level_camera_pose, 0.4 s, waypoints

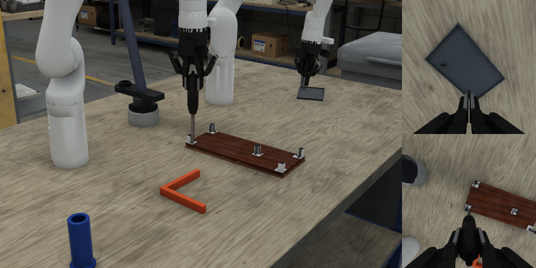R -18 373 1272, 0 100 1, 95 0 -31, 28. L 392 508 1759, -9 99 -8, 53 -2 -85, 2. Camera 571, 0 38 92, 100 -1 0
R495593568500600501595500469028 L598627690491599492553498415002

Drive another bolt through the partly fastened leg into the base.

R495593568500600501595500469000 L584624669478596482505483402000
